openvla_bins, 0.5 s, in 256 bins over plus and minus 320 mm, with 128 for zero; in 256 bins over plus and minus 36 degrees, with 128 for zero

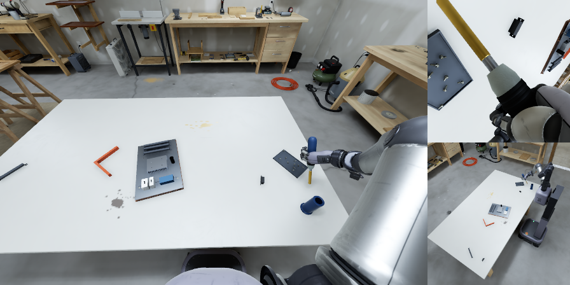R 412 41 643, 14 -35 93, -93 28 24, 0, tips 14 56 98, 17 60 104, 4 31 101, -10 45 101. Base. Head 0 50. Camera 1419, 0 -65 -76

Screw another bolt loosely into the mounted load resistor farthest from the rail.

134 118 135 174 109 141 0 128 128 128 128 128 128 128 128 128 128 128 128 128 128 128 128 128
